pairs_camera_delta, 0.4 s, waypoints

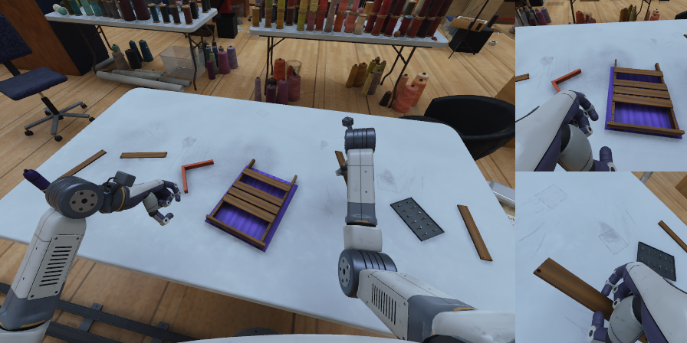R 311 17 766, -29 52 80, 95 8 29, 14, tips 17 27 106, 18 67 108, 6 45 62, -10 43 56, -22 42 51. L -217 103 580, 55 66 51, -6 64 -76, 26, tips 16 -18 106, 16 -76 107, 6 -43 74, -10 -40 66, -21 -39 60. Base. Head -3 49. Camera 683, 0 -65 -76

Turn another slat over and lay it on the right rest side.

R: position x=-105 y=+1 z=-58 rotation rx=+10.8 ry=-24.2 rz=+4.4 grip=-14 thumb thumb_x=+0 thumb_y=+8 thumb_z=-2 index index_x=+1 index_y=-8 index_z=-3 middle middle_x=+0 middle_y=+0 middle_z=+0 ring ring_x=+0 ring_y=+0 ring_z=+0 little little_x=+0 little_y=+0 little_z=+1 | L: position x=+67 y=-40 z=-2 rotation rx=-10.0 ry=+9.1 rz=-22.2 thumb thumb_x=-1 thumb_y=+1 thumb_z=+0 index index_x=+0 index_y=-1 index_z=+0 middle middle_x=+0 middle_y=+0 middle_z=+0 ring ring_x=+0 ring_y=+0 ring_z=+0 little little_x=+0 little_y=+0 little_z=+0 | base forward=+0 left=+0 turn_left=+0.0
